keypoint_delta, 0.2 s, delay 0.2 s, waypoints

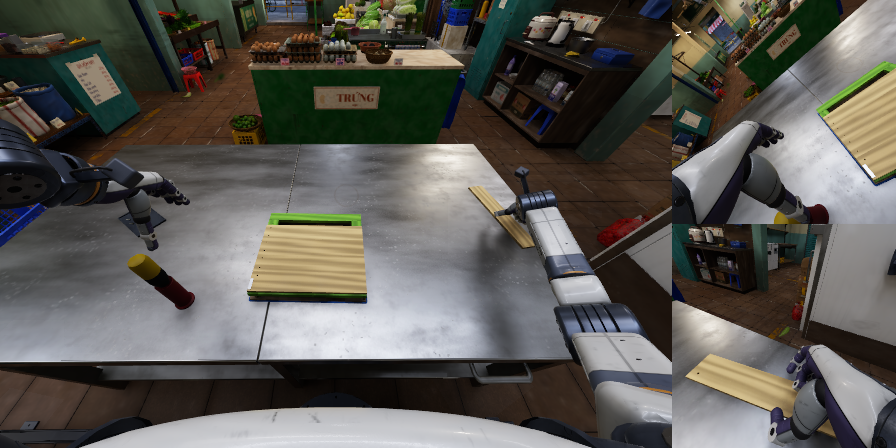R 600 557 558, -10 85 52, 98 0 18, 35, tips 15 12 111, 15 82 112, 6 44 74, -10 40 66, -21 39 60. L -330 322 300, 0 100 0, 0 0 -100, 96, tips 15 12 123, 21 -106 124, 4 -106 125, -13 -107 122, -28 -104 102. Base. Head 0 48. Camera 588, 0 74 67, 100 0 0

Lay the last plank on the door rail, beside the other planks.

R500501499506501502497500501t500500499i499501501m500500500r500500500l500500500 L500500500i500500500m500500500 B500501500 E497502
